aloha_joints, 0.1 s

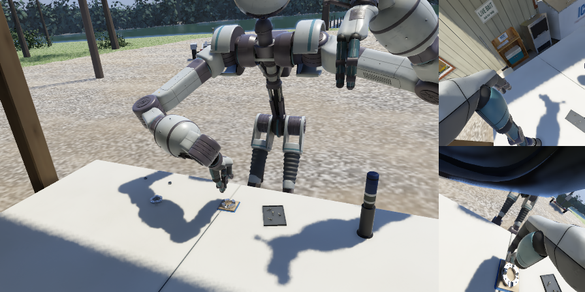R joints 87 28 -81 94 105 -101 -108, 543 -34 67, -7 0 -100, -99 9 7, 0, tips 21 48 153, 24 70 155, 9 56 79. L joints 81 64 -17 123 72 -107 39, 591 378 507, 0 0 -100, -100 0 0, 119, tips 21 14 152, 30 -130 154, 6 -130 154. Torso joints 470. Base. Camera 1448 436 675, -81 -43 -39, -43 90 -8
[1.411, 1.121, -0.291, 2.151, 1.253, -1.867, 0.674, 1.00, 0.021, 0.014, 0.152, 0.030, -0.130, 0.154, 0.006, -0.130, 0.154, 1.518, 0.490, -1.421, 1.634, 1.826, -1.769, -1.877, 0.00, 0.021, 0.048, 0.153, 0.024, 0.070, 0.155, 0.009, 0.056, 0.079, 0.470, 0.000, 0.000, 0.000]

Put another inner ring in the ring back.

[1.409, 1.121, -0.290, 2.151, 1.253, -1.866, 0.675, 1.00, 0.021, 0.014, 0.152, 0.030, -0.130, 0.154, 0.006, -0.130, 0.154, 1.520, 0.435, -1.445, 1.592, 1.814, -1.753, -1.889, 0.00, 0.022, 0.056, 0.150, 0.025, 0.061, 0.152, 0.009, 0.055, 0.079, 0.470, 0.000, 0.000, 0.000]
